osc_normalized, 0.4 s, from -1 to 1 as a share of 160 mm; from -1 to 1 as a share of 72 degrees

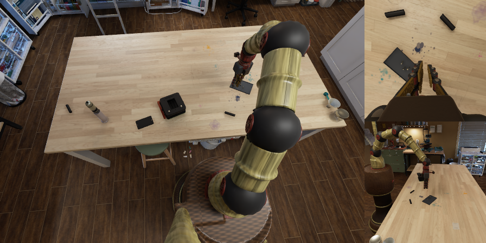R 666 -216 110, -3 -1 -100, -30 95 0, 13. Base. Camera 40 183 966, 41 -4 -91, -9 -100 0

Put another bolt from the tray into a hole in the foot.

[0.157, -0.456, -0.191, 0.004, -0.014, -0.271, 0.80, 0.000, 0.000, 0.000]
